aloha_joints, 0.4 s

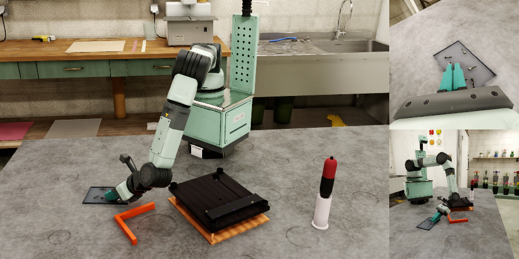R joints -32 76 -16 84 -50 51 -31, 510 -24 22, 14 -81 -57, -98 -18 1, 6. Camera 1141 840 712, -71 -58 -40, -63 78 0
[-0.563, 1.335, -0.277, 1.471, -0.879, 0.891, -0.541, 0.06]

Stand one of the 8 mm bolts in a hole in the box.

[-0.607, 1.238, -0.284, 1.577, -0.883, 0.850, -0.484, 0.00]
